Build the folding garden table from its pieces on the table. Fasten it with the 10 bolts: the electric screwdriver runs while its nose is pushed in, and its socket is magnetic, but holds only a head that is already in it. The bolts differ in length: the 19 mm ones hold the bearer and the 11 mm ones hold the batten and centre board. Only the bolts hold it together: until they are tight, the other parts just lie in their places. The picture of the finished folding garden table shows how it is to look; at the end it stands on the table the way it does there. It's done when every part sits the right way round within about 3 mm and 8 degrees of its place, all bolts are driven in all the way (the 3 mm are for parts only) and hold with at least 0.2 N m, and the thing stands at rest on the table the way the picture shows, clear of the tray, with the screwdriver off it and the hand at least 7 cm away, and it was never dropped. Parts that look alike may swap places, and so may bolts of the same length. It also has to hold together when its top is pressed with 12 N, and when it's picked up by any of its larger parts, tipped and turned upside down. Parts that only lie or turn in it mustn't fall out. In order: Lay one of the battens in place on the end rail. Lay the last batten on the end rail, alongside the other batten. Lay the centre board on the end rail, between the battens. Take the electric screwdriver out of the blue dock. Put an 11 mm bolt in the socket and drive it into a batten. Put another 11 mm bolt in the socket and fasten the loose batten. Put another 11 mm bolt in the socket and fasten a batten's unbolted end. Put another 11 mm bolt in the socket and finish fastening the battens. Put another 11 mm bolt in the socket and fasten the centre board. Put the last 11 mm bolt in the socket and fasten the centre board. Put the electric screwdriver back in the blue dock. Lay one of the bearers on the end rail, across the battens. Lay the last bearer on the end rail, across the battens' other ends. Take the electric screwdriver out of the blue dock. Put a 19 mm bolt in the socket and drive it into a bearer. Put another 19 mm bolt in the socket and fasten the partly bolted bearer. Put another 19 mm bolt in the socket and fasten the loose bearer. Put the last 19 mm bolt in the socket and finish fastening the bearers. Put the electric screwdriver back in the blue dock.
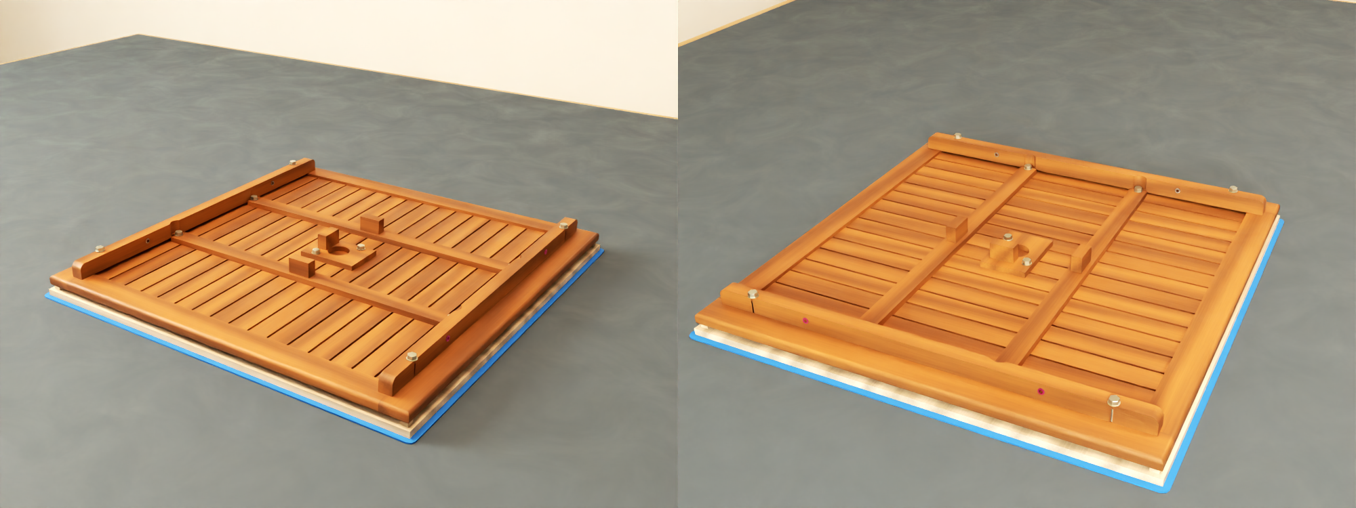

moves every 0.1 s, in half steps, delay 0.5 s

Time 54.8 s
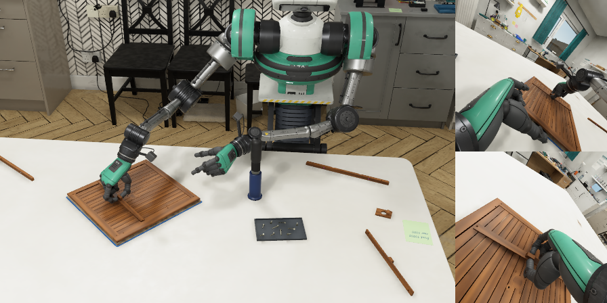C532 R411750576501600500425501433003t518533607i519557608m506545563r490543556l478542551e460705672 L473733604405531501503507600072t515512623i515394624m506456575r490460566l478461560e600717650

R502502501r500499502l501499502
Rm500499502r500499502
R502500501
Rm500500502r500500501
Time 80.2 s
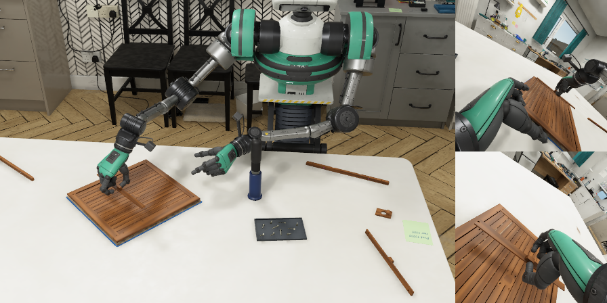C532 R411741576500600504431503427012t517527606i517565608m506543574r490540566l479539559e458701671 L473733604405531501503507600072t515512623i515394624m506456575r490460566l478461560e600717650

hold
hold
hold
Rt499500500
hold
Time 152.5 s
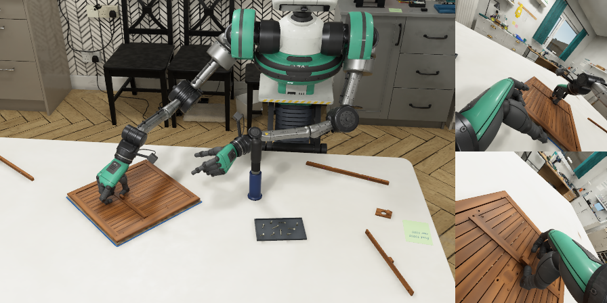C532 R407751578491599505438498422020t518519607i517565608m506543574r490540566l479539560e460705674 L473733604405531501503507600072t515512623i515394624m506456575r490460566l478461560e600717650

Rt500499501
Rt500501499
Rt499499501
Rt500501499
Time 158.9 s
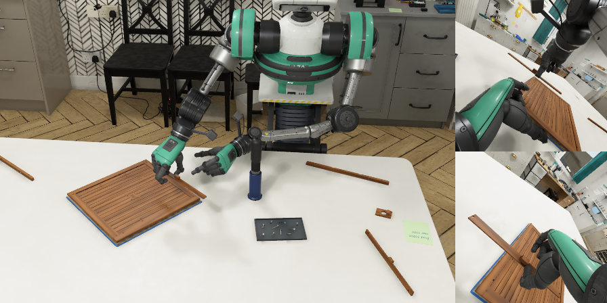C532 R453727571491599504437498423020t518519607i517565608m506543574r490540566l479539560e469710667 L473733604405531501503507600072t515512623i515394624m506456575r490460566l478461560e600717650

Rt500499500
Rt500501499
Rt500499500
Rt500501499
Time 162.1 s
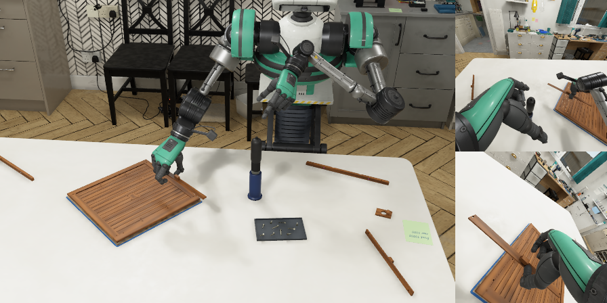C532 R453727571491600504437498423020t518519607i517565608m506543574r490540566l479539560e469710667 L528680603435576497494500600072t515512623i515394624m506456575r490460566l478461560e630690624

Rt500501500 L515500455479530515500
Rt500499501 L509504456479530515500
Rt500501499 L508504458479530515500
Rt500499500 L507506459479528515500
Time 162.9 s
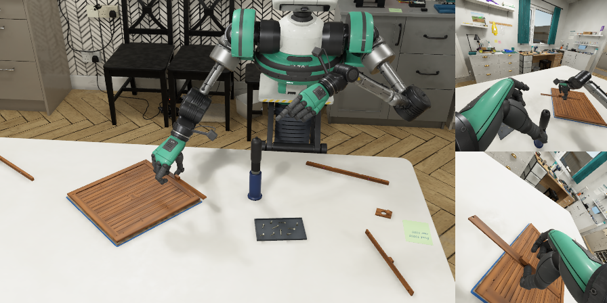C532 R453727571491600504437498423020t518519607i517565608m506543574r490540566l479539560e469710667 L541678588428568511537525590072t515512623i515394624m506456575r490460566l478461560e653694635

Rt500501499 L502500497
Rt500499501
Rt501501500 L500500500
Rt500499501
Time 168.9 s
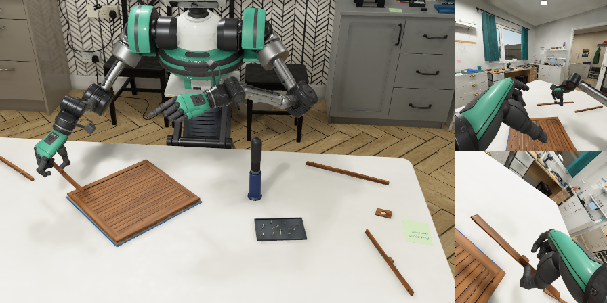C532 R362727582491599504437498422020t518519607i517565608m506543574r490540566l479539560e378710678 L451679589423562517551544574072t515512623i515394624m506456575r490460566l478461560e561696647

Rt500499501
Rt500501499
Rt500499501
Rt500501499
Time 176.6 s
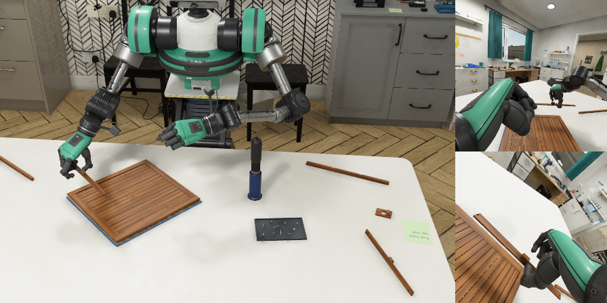C532 R383728579489599502437494423018t518521606i517565608m506543574r490540566l479539560e385713675 L447699583417554516544545578000t521456580i518452625m506456575r490460566l477461560e556705652

R529546500496500502500e508508510 L424548482494506487500
R512544500 L423538493495508485500
R500534500 L437536502496506488500
R499524502 L455538507498502492500
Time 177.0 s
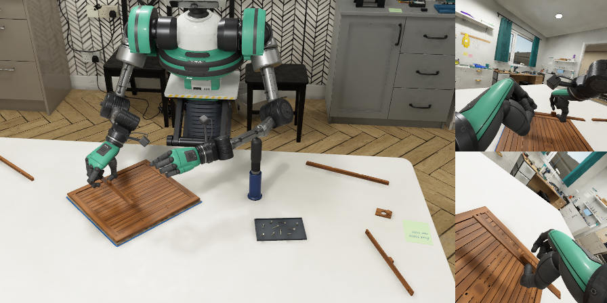C532 R402736577485599496438487422018t518521606i517565608m506543574r490540566l479539560e394717674 L441717574411545510534550580000t521456580i518452625m506456575r490460566l477461560e542715656

R501512503 L467538510
L474536511
R500500500 L479532510
L486522507
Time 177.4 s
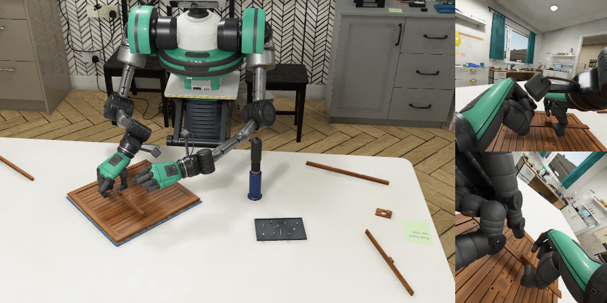C532 R407746576483598494438485423018t517521606i517565608m506543574r490540566l479539560e397719676 L426727571415551512541550577000t521456580i518452625m506456575r490460566l477461560e526713652

L492512505
Rt501500500
hold
hold
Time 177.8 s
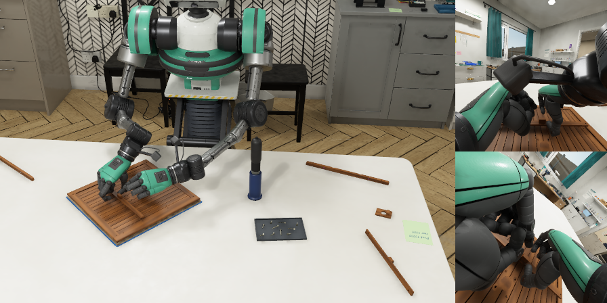C532 R407748576484598494438485423018t517521606i517565608m506543574r490540566l479539560e398720677 L420735573416553512542549576000t521456580i518452625m506456575r490460566l477461560e519712652

hold
hold
hold
hold
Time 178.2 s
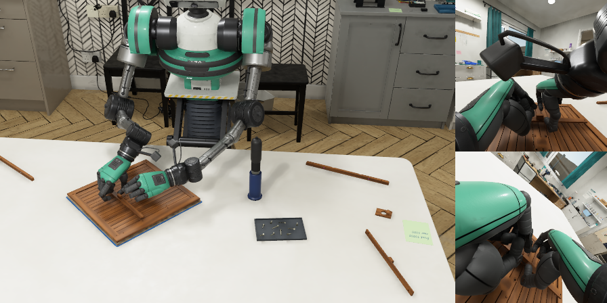C532 R407748576484598494438485423018t518521606i517565608m506543574r490540566l479539560e398720677 L418737574416554512542549576000t521456580i518452625m506456575r490460566l477461560e516713653

Rt499500500
hold
hold
hold
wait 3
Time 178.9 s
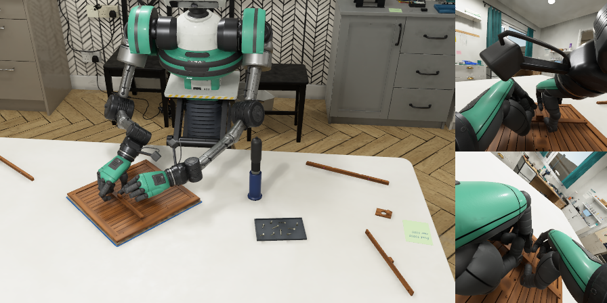C532 R407748576484598494438485423018t518521606i517565608m506543574r490540566l479539560e398720677 L418737574416554512542549576000t521456580i518452625m506456575r490460566l477461560e516713653

hold
hold
Rt501499500
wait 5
Rt499500500
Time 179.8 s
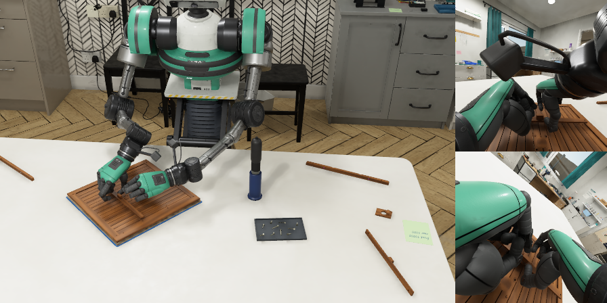C532 R407748576484598494438485423018t518521606i517565608m506543574r490540566l479539560e398720677 L418737574416554512542549576000t521456580i518452625m506456575r490460566l477461560e516713653

hold
hold
hold
hold
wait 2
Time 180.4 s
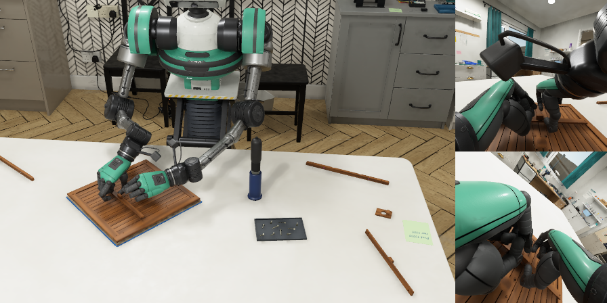C532 R407748576484598494438485423018t518521606i517565608m506543574r490540566l479539560e398720677 L418737574416554512542549576000t521456580i518452625m506456575r490460566l477461560e516713653

hold
hold
Rt501500500
hold
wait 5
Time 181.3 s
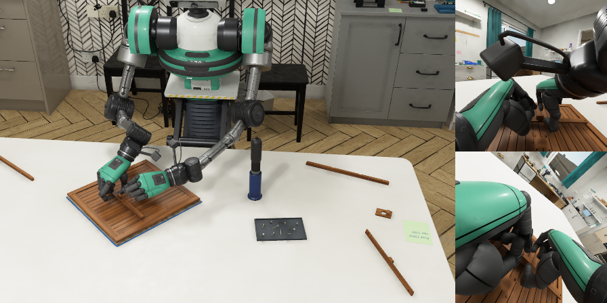C532 R407748576484598494438485423018t518521606i517565608m506543574r490540566l479539560e398720677 L418737574416554512542549576000t521456580i518452625m506456575r490460566l477461560e516713653

Rt499500500
hold
hold
hold
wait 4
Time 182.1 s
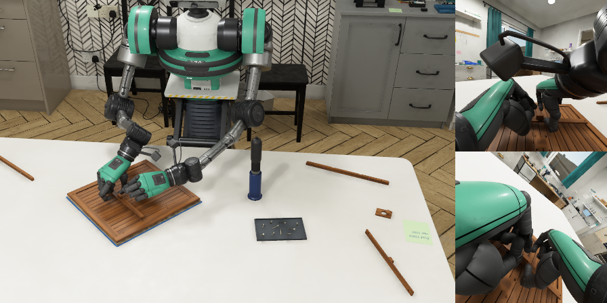C532 R407748576484598494438485423018t518521606i517565608m506543574r490540566l479539560e398720677 L418737574416554512542549576000t521456580i518452625m506456575r490460566l477461560e516713653

hold
hold
Rt501499500
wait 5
Rt499499501
hold
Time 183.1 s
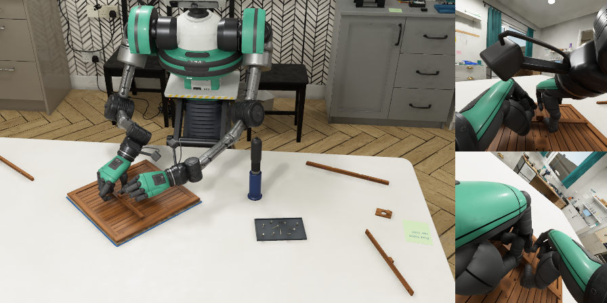C532 R407748576484598494438485423019t518520606i517565608m506543574r490540566l479539560e398720677 L418737574416554512542549576000t521456580i518452625m506456575r490460566l477461560e516713653

hold
hold
hold
hold
hold
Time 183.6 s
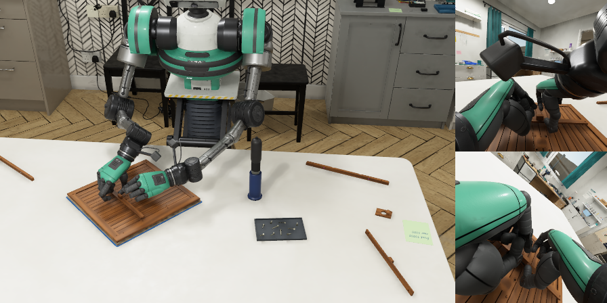C532 R407748576484598494438485423019t518520606i517565608m506543574r490540566l479539560e398720677 L418737574416554512542549576000t521456580i518452625m506456575r490460566l477461560e516713653

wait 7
Rt501499500
hold
hold
Rt500502499
Rt500499500
Rt500501499
Rt500499500
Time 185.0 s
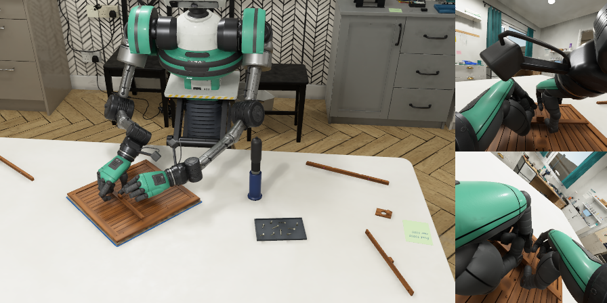C532 R407748576484598494438485423020t518519607i517565608m506543574r490540566l479539560e398720677 L418737574416554512542549576000t521456580i518452625m506456575r490460566l477461560e516713653

Rt499499501
Rt500501500
Rt499499501
Rt500502499
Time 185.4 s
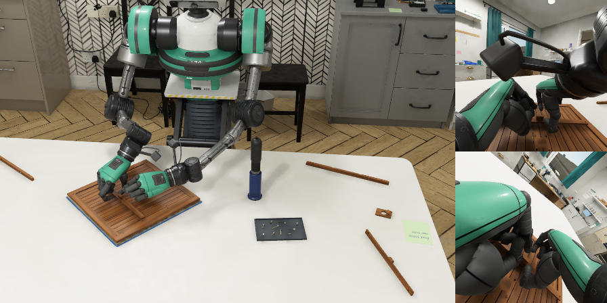C532 R407748576484598494438485423020t518519607i517565608m506543574r490540566l479539560e398720677 L418737574416554512542549576000t521456580i518452625m506456575r490460566l477461560e516713653

Rt500499500
Rt500501499
Rt500499500
hold
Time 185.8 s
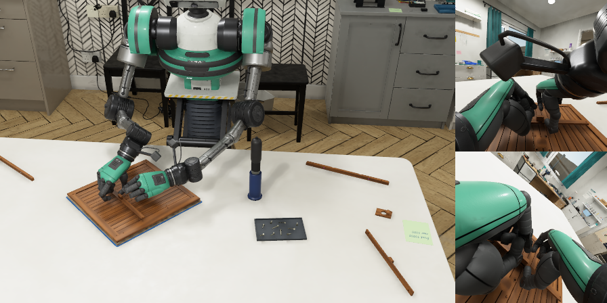C532 R407748576484598494438485423021t518518607i517565608m506543574r490540566l479539560e398720677 L418737574416554512542549576000t521456580i518452625m506456575r490460566l477461560e516713653

Rt500501499
Rt500499501
Rt500501500
Rt500499501
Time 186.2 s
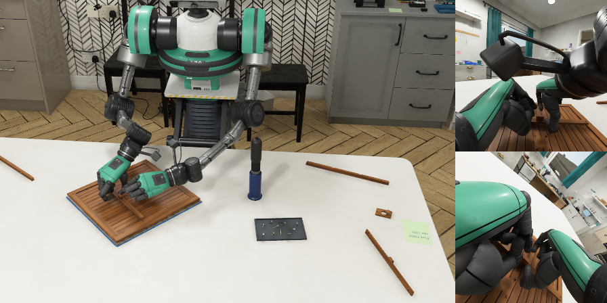C532 R407748576484598494438485423020t518519607i517565608m506543574r490540566l479539560e398720677 L418737574416554512542549576000t521456580i518452625m506456575r490460566l477461560e516713653

Rt500501499
Rt500499500
hold
Rt500501499
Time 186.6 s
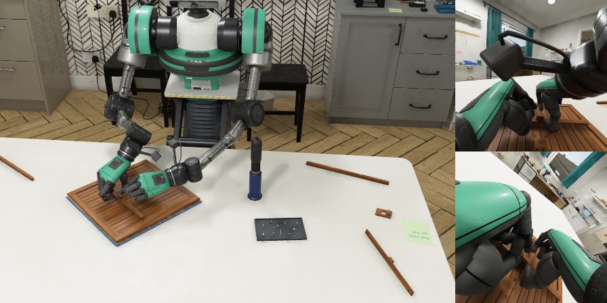C532 R407748576484598494438485423020t518519607i517565608m506543574r490540566l479539560e398720677 L418737574416554512542549576000t521456580i518452625m506456575r490460566l477461560e516713653

Rt500499501
Rt500501499
Rt500499501
R500500500499500502500t501501499
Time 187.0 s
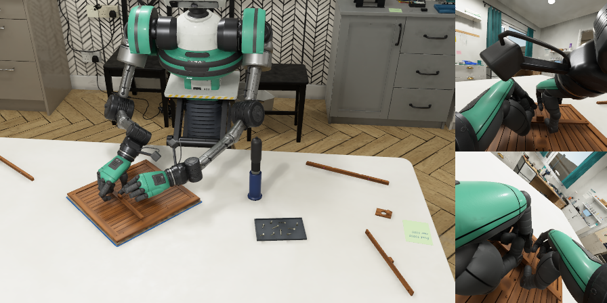C532 R407748576484598494438485423020t518519607i517565608m506543574r490540566l479539560e398720677 L418737574416554512542549576000t521456580i518452625m506456575r490460566l477461560e516713653

Rt501499501
R500502500496500502500t501501499
R498502499493500503500t500499500
R499502497491500506500t500501499
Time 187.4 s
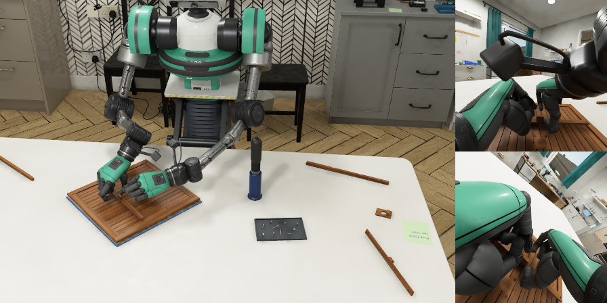C532 R407748576484598494438485423021t518518607i517565608m506543574r490540566l479539560e398720677 L418737574416554512542549576000t521456580i518452625m506456575r490460566l477461560e516713653

R499500497491500506500t499499501
R501500498494500506500t499501500
R500500500495500504500t499499501
Rt500501499
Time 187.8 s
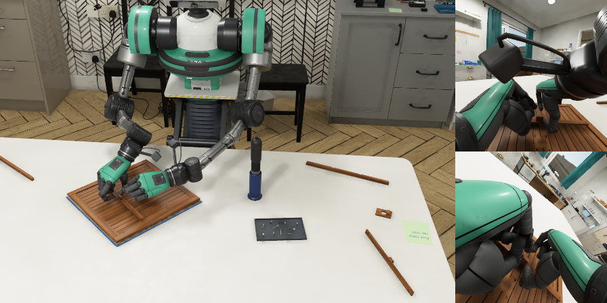C532 R407748576483598492439483423020t519519607i517565608m506543574r490540566l479539560e398720677 L418737574416554512542549576000t521456580i518452625m506456575r490460566l477461560e516713653

Rt500501499
Rt499499500
hold
Rt500499501
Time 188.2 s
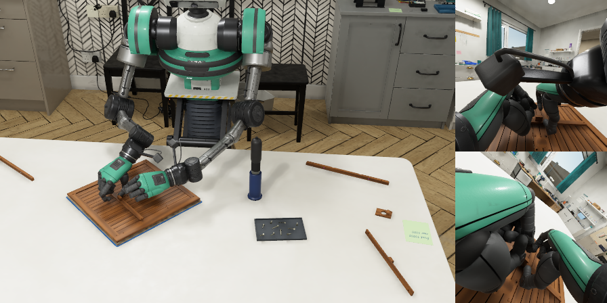C532 R407748575479597487439477424020t518519607i517565608m506543574r490540566l479539560e397720678 L418737574416554512542549576000t521456580i518452625m506456575r490460566l477461560e516713653

Rt500501499
Rt500499501
Rt501501499
Rt501499501
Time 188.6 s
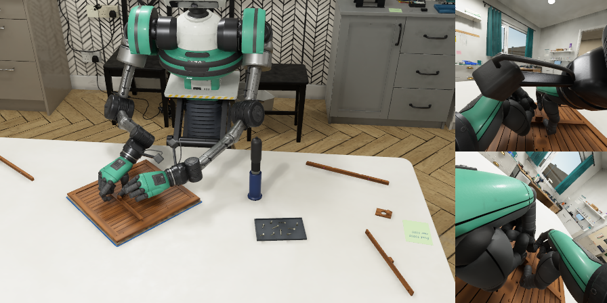C532 R406748575478597486440475424020t518519606i517565608m506543574r490540566l479539560e397721679 L418737574416554512542549576000t521456580i518452625m506456575r490460566l477461560e516713653

Rt501501499
Rt500499500
Rt500501499
Rt500499501
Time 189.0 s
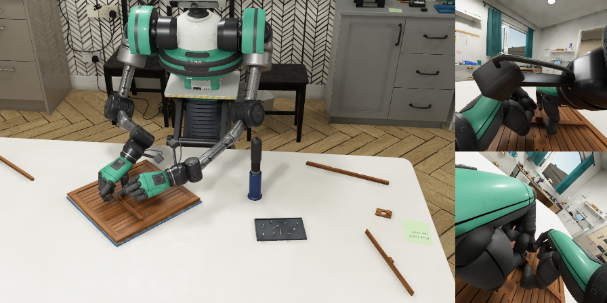C532 R406749575478597486440475424021t517519607i517565608m506543574r490540566l479539560e397721679 L418737574416554512542549576000t521456580i518452625m506456575r490460566l477461560e516713653

Rt500501500
Rt500499501
Rt500501499
Rt499499500
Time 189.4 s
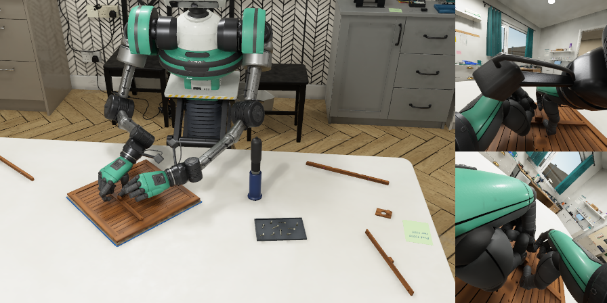C532 R406749575478597486440475424021t518518607i517565608m506543574r490540566l479539560e397721679 L418737574416554512542549576000t521456580i518452625m506456575r490460566l477461560e516713653

Rt500501499
Rt499499501
Rt500501499
Rt500499500
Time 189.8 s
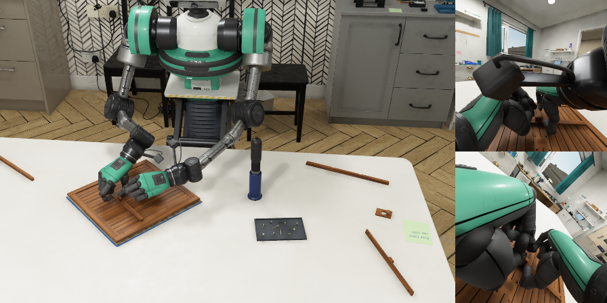C532 R406748575478597486440475424020t518519607i517565608m506543574r490540566l479539560e397721679 L418737574416554512542549576000t521456580i518452625m506456575r490460566l477461560e516713653

Rt500501499
Rt500499501
Rt500501500
Rt500499501
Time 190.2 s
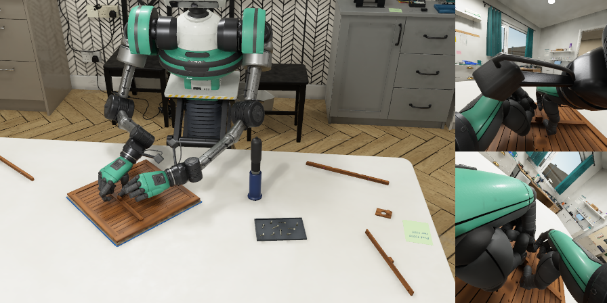C532 R406749575478597486440475424020t518519607i517565608m506543574r490540566l479539560e397721679 L418737574416554512542549576000t521456580i518452625m506456575r490460566l477461560e516713653

Rt500501499
Rt500499500
Rt500501499
Rt500499501
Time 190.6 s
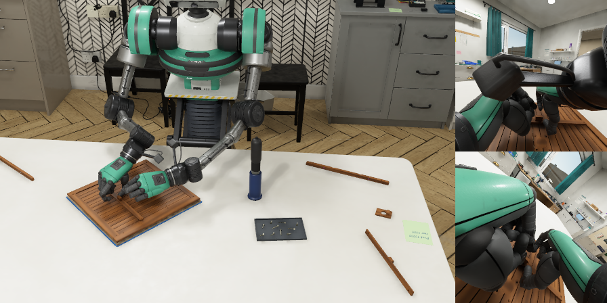C532 R406749575478597486440475424020t518519607i517565608m506543574r490540566l479539560e397721679 L418737574416554512542549576000t521456580i518452625m506456575r490460566l477461560e516713653

Rt501501500
Rt500499501
Rt500501499
Rt500499500
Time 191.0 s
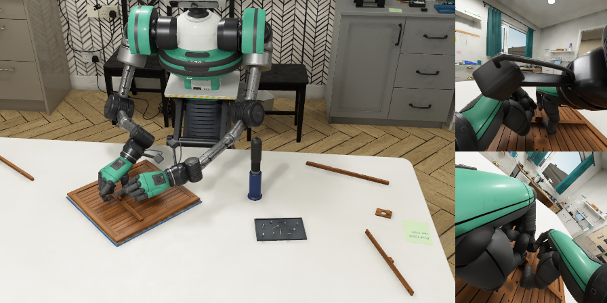C532 R406748575478597486440475424020t518519607i517565608m506543574r490540566l479539560e397721679 L418737574416554512542549576000t521456580i518452625m506456575r490460566l477461560e516713653

Rt500501499
Rt500499500
Rt500501499
Rt500499501
